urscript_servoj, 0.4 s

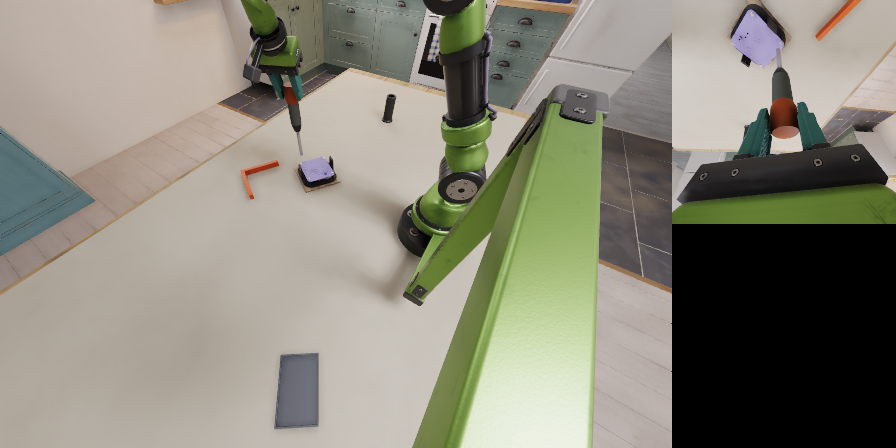R joints -16 19 -7 82 -48 91 55, 456 -3 1030, 13 -37 -92, 93 36 -2, 37. Camera 21 439 1297, 33 -49 -81, -83 -56 0
servoj([-0.2772, 0.3268, -0.1280, 1.4324, -0.8363, 1.5847, 0.9642])
rq_move(156)

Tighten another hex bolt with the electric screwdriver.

servoj([-0.2794, 0.3293, -0.1252, 1.4354, -0.8313, 1.5538, 0.9859])
rq_move(183)
